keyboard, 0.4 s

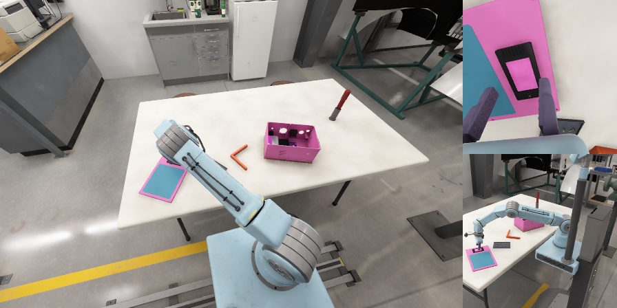R -308 739 602, -11 99 9, 29 -6 96, 57. Base. Camera 1560, 0 78 63, 100 0 0

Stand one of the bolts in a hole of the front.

> d1 r2
